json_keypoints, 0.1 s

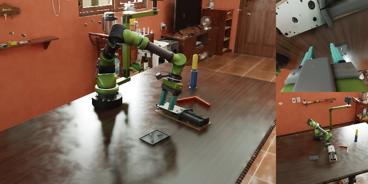R 379 -3 86, -11 -27 -96, 94 -34 -2, 56. Camera 1021 -1156 658, -54 76 -36, 82 58 1
{"arm": {"points": [392.2, 29.6, 200.3, 342.9, 10.4, 86.1, 414.2, -15.5, 84.9]}}

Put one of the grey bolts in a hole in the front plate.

{"arm": {"points": [399.7, 21.4, 200.2, 348.7, 6.1, 87.0, 410.7, -28.2, 85.8]}}
